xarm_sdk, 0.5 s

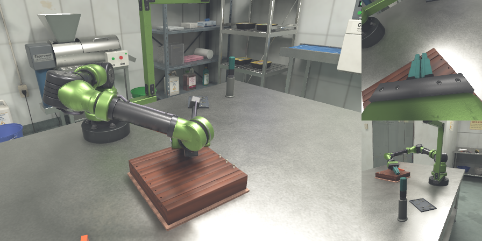R 335 105 68, -71 45 -54, 54 84 0, 6. Camera 847 -312 432, -72 56 -41, 62 78 -2
arm.set_servo_cartesian([335.0, 105.5, 67.7, 179.8, -57.2, 147.7])
arm.set_gripper_position(54)

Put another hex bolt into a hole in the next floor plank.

arm.set_servo_cartesian([337.0, 107.2, 78.8, 180.1, -55.0, 146.0])
arm.set_gripper_position(0)
